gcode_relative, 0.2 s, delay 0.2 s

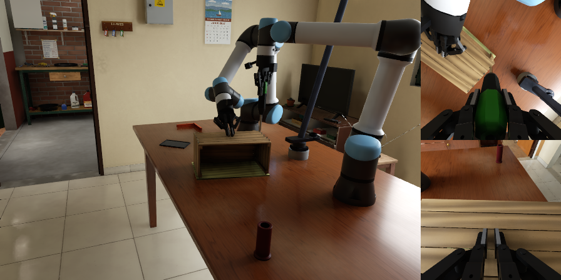R 404 24 182, 13 76 -64, 98 -17 0, 10. L 242 3 355, 0 -2 -100, -86 -51 1, 34. Camera 963 1176 561, -36 -88 -31, -93 37 2

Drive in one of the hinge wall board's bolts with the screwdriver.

T2 G91 G1 X-0.2 Y0.3 Z-0.9 A0.0 B0.0 C0.0 S24.7
